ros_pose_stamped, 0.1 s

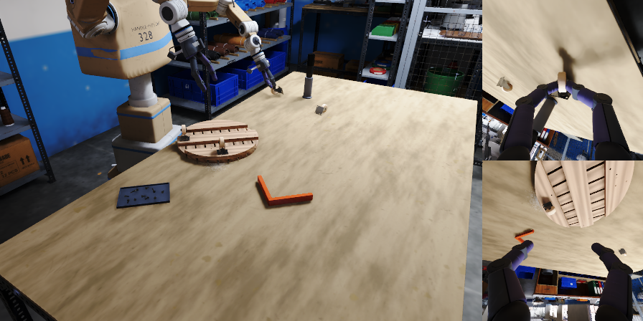R 437 -258 255, 43 2 -90, -5 100 0, 96, tips 0 -56 146, 0 56 147. L 527 363 46, 50 -12 -86, -49 78 -39, 7, tips 0 11 145, 0 -12 146. Base. Camera 859 -1272 606, -25 82 -51, 96 29 0
right_pose: {position: {x: 0.4372, y: -0.2578, z: 0.2554}, orientation: {x: -0.025, y: 0.976, z: 0.005, w: 0.218}}
right_gripper: {position: 0.0960}
right_thumb: {thumb_x: 0.0000, thumb_y: -0.0563, thumb_z: 0.1457}
right_index: {index_x: 0.0000, index_y: 0.0563, index_z: 0.1466}
left_pose: {position: {x: 0.5268, y: 0.3630, z: 0.0461}, orientation: {x: -0.301, y: 0.915, z: -0.141, w: 0.229}}
left_gripper: {position: 0.0071}
left_thumb: {thumb_x: 0.0000, thumb_y: 0.0114, thumb_z: 0.1451}
left_index: {index_x: 0.0000, index_y: -0.0123, index_z: 0.1457}
base: {forward: 0.0000, left: 0.0000, turn_left: 0.000}

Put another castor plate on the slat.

right_pose: {position: {x: 0.4453, y: -0.2348, z: 0.2410}, orientation: {x: -0.073, y: 0.970, z: 0.024, w: 0.229}}
right_gripper: {position: 0.0588}
right_thumb: {thumb_x: 0.0000, thumb_y: -0.0379, thumb_z: 0.1458}
right_index: {index_x: 0.0000, index_y: 0.0303, index_z: 0.1462}
left_pose: {position: {x: 0.5261, y: 0.3554, z: 0.0641}, orientation: {x: -0.309, y: 0.913, z: -0.151, w: 0.220}}
left_gripper: {position: 0.0000}
left_thumb: {thumb_x: 0.0000, thumb_y: -0.0087, thumb_z: 0.1346}
left_index: {index_x: 0.0000, index_y: 0.0176, index_z: 0.1287}
